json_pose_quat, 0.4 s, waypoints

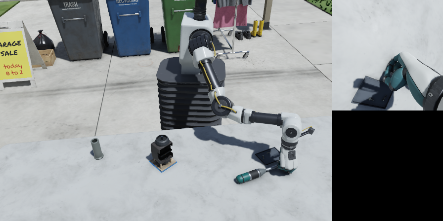R 419 -575 770, -25 44 -86, 33 -80 -50, 0, tips 20 41 105, 19 54 107, 7 45 63, -10 43 56, -22 42 51. Base. Camera 81 -1537 1750, -14 80 -58, 99 14 -6
{"arm": {"position": [0.419, -0.575, 0.770], "rotation": [0.250, -0.945, -0.195, 0.081], "gripper": 0.000, "thumb": [0.020, 0.041, 0.105], "index": [0.019, 0.054, 0.107], "middle": [0.007, 0.045, 0.063], "ring": [-0.010, 0.043, 0.056], "little": [-0.022, 0.042, 0.051]}, "base": [0.000, 0.000, 0.000]}

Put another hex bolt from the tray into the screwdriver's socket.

{"arm": {"position": [0.418, -0.577, 0.768], "rotation": [0.264, -0.941, -0.208, 0.035], "thumb": [0.021, 0.052, 0.099], "index": [0.021, 0.042, 0.098], "middle": [0.007, 0.044, 0.063], "ring": [-0.010, 0.044, 0.056], "little": [-0.021, 0.041, 0.051]}, "base": [0.000, 0.000, 0.001]}
